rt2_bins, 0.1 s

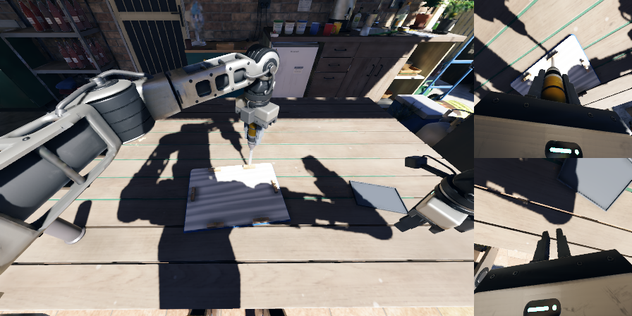R 270 -399 92, 0 0 -100, 50 -87 0, 14. L 504 -42 158, 0 1 -100, -69 -72 -1, 32. Base. Head 1 47. Camera 120 1 476, 68 1 -73, 2 -100 0

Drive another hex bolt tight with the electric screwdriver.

0 128 128 128 128 128 128 222 127 128 127 128 128 128 208 128 128 128 128 128
